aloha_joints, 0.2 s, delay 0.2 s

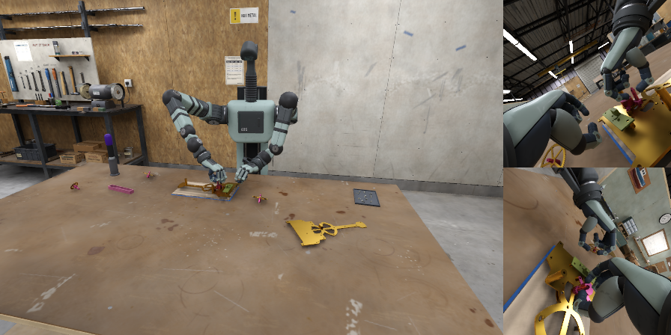R joints 123 37 30 104 2 -11 -84, 528 -134 42, 13 8 -99, 44 89 12, 7, tips 14 25 90, 15 53 92, 5 36 62, -8 34 55. L joints 117 -4 16 108 -36 57 -33, 546 -47 54, 44 -50 -75, -76 24 -60, 8, tips 15 -25 91, 15 -54 92, 5 -36 62, -8 -34 55. Torso joints 606. Base. Camera 1648 56 526, -94 -3 -34, -3 100 0
[2.034, -0.072, 0.272, 1.887, -0.622, 0.987, -0.569, 0.10, 0.015, -0.025, 0.091, 0.015, -0.054, 0.092, 0.005, -0.036, 0.062, -0.008, -0.034, 0.055, 2.150, 0.651, 0.526, 1.820, 0.035, -0.188, -1.472, 0.09, 0.014, 0.025, 0.090, 0.015, 0.053, 0.092, 0.005, 0.036, 0.062, -0.008, 0.034, 0.055, 0.606, 0.000, 0.000, 0.000]

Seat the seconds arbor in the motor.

[2.034, -0.072, 0.271, 1.887, -0.623, 0.988, -0.570, 0.11, 0.014, -0.024, 0.091, 0.015, -0.054, 0.092, 0.005, -0.036, 0.062, -0.008, -0.034, 0.056, 2.152, 0.652, 0.526, 1.821, 0.036, -0.188, -1.472, 0.00, 0.014, 0.029, 0.090, 0.015, 0.047, 0.091, 0.005, 0.036, 0.063, -0.008, 0.034, 0.055, 0.606, 0.000, 0.000, 0.000]
